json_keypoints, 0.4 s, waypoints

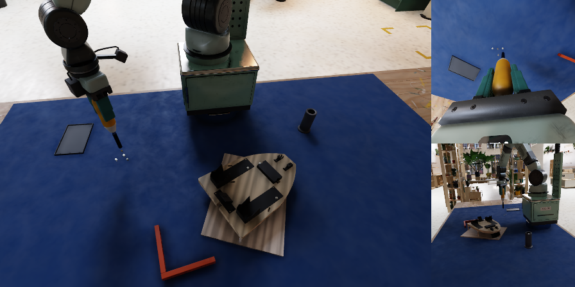R 235 -341 224, 0 0 -100, 78 62 0, 35. Camera 740 -129 633, -65 12 -75, 16 99 2
{"arm": {"points": [234.7, -341.1, 343.9, 213.4, -358.3, 223.9, 256.1, -324.2, 223.8]}}

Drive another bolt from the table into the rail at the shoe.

{"arm": {"points": [231.4, -343.0, 302.7, 222.7, -349.2, 182.8, 238.6, -336.6, 182.7]}}
